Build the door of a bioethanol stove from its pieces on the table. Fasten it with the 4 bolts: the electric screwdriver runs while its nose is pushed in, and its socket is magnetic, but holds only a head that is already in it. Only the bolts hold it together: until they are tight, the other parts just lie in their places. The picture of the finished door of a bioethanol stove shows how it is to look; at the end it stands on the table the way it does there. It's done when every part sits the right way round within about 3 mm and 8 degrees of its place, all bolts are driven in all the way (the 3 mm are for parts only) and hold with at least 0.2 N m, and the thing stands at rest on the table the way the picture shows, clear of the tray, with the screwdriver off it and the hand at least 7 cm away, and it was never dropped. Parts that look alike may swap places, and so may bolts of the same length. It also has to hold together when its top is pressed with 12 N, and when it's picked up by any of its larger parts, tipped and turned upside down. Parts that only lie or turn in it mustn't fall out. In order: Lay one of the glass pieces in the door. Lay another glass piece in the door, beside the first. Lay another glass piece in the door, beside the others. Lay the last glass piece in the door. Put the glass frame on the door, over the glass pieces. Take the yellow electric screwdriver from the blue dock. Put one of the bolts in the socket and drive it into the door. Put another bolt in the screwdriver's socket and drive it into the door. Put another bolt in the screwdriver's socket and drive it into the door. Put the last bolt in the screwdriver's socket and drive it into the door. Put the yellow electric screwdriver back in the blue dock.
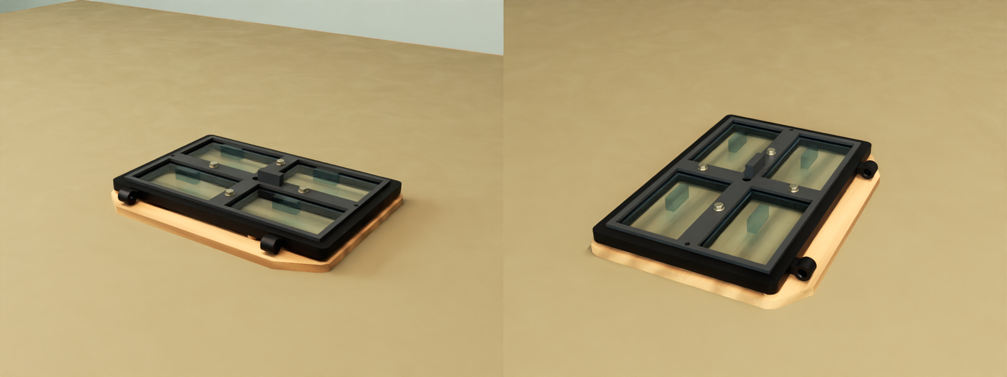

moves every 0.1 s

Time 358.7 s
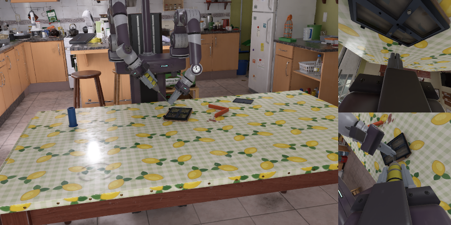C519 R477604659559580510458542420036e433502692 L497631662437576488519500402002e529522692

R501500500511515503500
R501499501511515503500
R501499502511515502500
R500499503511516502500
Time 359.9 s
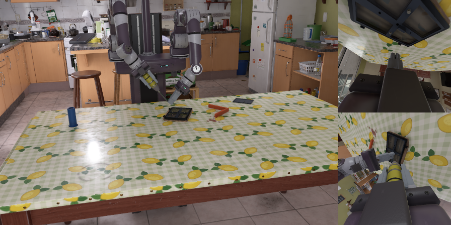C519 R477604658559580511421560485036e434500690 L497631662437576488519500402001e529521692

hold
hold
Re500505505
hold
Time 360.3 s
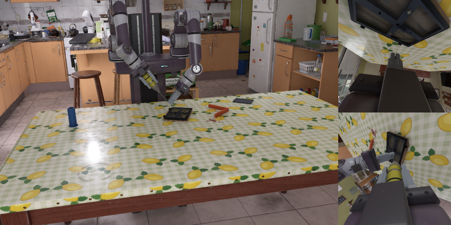C519 R477604658559580511421560486036e433501691 L497631662437576488519500402002e529522692

hold
hold
hold
hold
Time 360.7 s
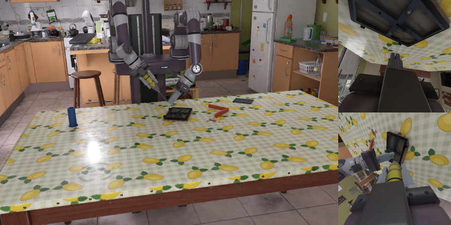C519 R477604658559580510421560486036e433501691 L497631662437576488519500402002e529522693

hold
hold
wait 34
L499499501500500501514
hold
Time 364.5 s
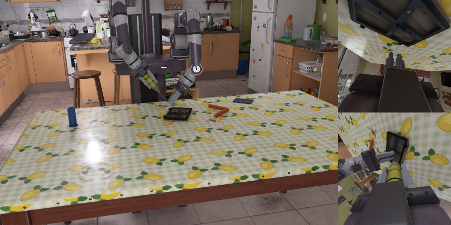C519 R477604659559580511421560486036e433501691 L497631662436576488519500402016e529522693

hold
R500498500
hold
hold
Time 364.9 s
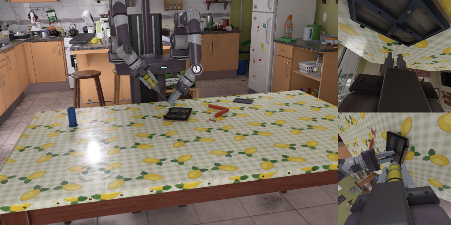C519 R477604659559580511421560486036e433502691 L497631662436576488519501402016e529522693

hold
hold
hold
hold
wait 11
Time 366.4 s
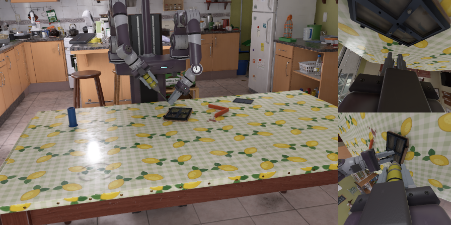C519 R477604658559580511421560486036e433502691 L497631662436576488519501402016e529522693

hold
hold
R498497501 L502497501
R496493501 L505494501
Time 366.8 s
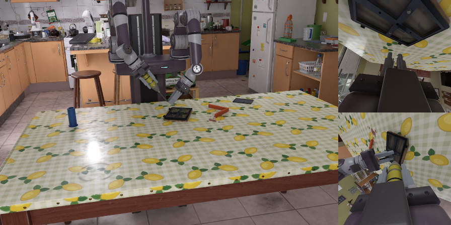C519 R477604658559580511421560486036e433501691 L497630662436576488519500402016e529522693

R497490500499500502500 L511490502498502499500
R502489499499500506500 L519488503496505497500
R513491498498500511500 L530489503492511495500
R527497498497500516500 L540494503487518493500
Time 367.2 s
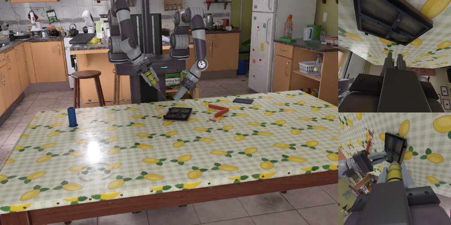C519 R480601658548587509414549484036e435498694 L507626663439578488507491401016e534518696

R536502498496500520500 L545498503484523491500
R541504499495500521500 L546501504484525489500
R541505499495500520500 L545503505485525489494
R539507499496500519500 L544503506485526489500
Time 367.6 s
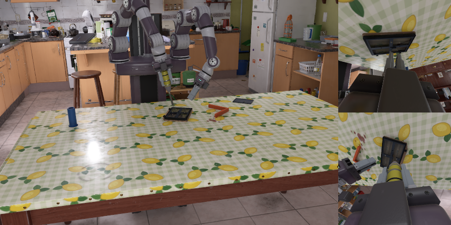C519 R497604657517598504403518482036e452499695 L527627665446584490469469410009e542517700

R533510499496500517500 L544504508485527489500
R526513499496500513500 L544504510486527489500
R516514500498501508500 L544504512487527489500
R506513501 L543504514488527488500
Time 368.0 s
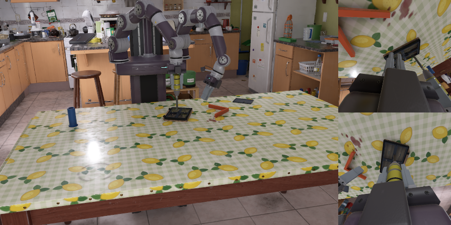C519 R508610656500600500402499482036e467509694 L546629669455589491433460437009e550518704

R500508501500500500500 L542504516489528489500
R497503501 L543503517490529489500
R498499501 L543504518491529489500
L543504520491529489500
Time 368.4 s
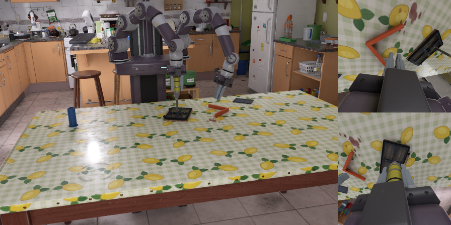C519 R508612656500600500402500481036e468510693 L565630677466594494409466477009e556519708

L541504522492529490500
L540503525493529490500
L540503527493530490500
L539502528494530490500
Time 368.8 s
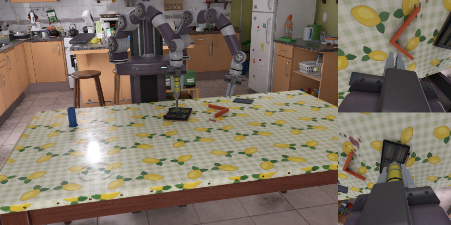C519 R508612656500600500402500481036e468510693 L583632687476597495405478522009e563521715

R499498501 L539502529496530490500
L538503530497530490500
L537503532497531491500
L535504534497531491500
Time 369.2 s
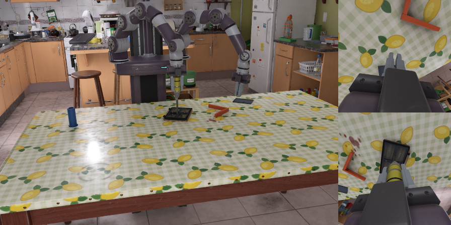C519 R508612656500600500402500481036e468510693 L599634700487599498422491563009e568522722

L533506536498530491500
L532508537499531491500
L528512534500528492500
L522518529501523494500
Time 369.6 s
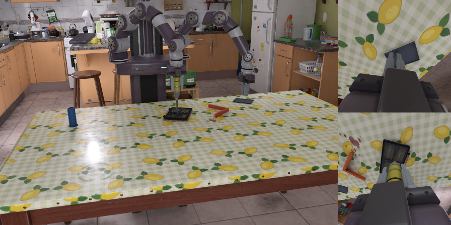C519 R508612657500600500402500481036e468510693 L612639715497600499455500589009e574525730

L514520520501515495500
L506519509501507497500
L501513503
L499505501
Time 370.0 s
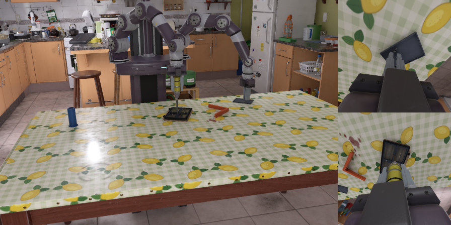C519 R508612656500600500402500481036e468510693 L615646718500600500464500593009e577531731

hold
L499499500
hold
hold
hold
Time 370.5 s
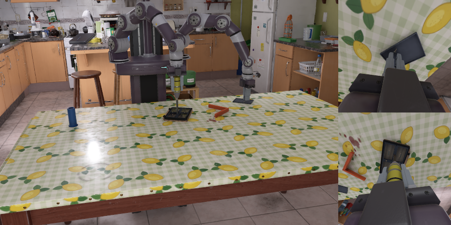C519 R508612656500600500402500481036e468510693 L615646718500600500464500593009e577531731

hold
hold
hold
hold
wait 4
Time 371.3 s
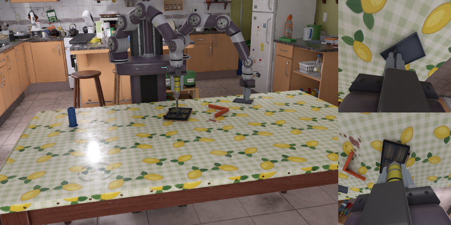C519 R508612656500600500402500481036e468510693 L615646718500600500464500593009e577531731

hold
hold
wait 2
L499501501
L498505500
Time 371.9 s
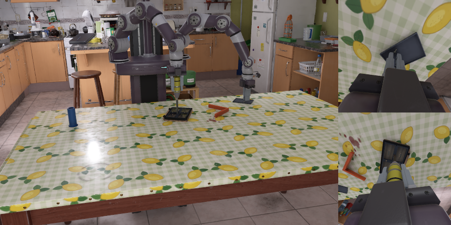C519 R508612656500600500402500481036e468510693 L615647718500600500464500593009e577532731

L498507500500501500500
L499506500
L499503501
hold
